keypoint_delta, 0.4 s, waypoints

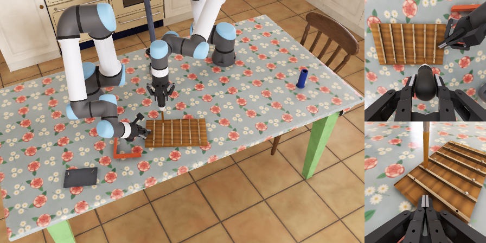R -197 1359 1194, 58 64 50, 66 -1 -75, 0. L -117 1190 1263, -2 100 -3, -100 -2 -3, 36. Camera 2151, -1 73 68, 100 1 0

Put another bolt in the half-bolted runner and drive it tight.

R500505501500498500500498500 L501500498509500501491500499
